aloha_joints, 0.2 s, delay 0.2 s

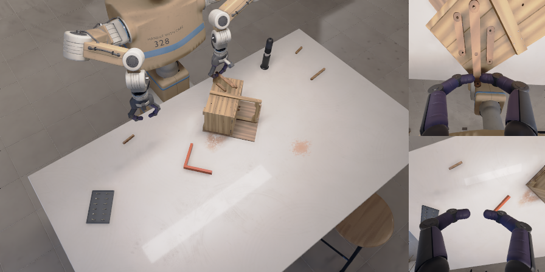R joints 139 38 -128 104 -76 33 74, 388 -326 1010, 0 1 -100, 28 96 1, 22, tips 0 -19 130, 0 19 131. L joints 124 9 -108 112 -66 24 -70, 328 100 948, 0 -1 -100, 11 -99 1, 7, tips 0 13 129, 0 -11 130. Torso joints 450. Base. Camera 1191 -621 2135, -44 33 -84, 59 81 0
[2.163, 0.156, -1.884, 1.956, -1.146, 0.422, -1.228, 0.05, 0.000, 0.013, 0.129, 0.000, -0.011, 0.130, 2.430, 0.666, -2.236, 1.811, -1.325, 0.582, 1.288, 0.17, 0.000, -0.019, 0.130, 0.000, 0.019, 0.131, 0.450, 0.000, 0.000, 0.000]

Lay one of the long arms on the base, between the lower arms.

[2.132, 0.146, -1.901, 1.977, -1.137, 0.359, -1.207, 0.00, 0.000, 0.006, 0.126, 0.000, 0.002, 0.123, 2.431, 0.666, -2.236, 1.812, -1.325, 0.580, 1.289, 0.18, 0.000, -0.020, 0.130, 0.000, 0.019, 0.131, 0.450, 0.000, 0.000, 0.000]
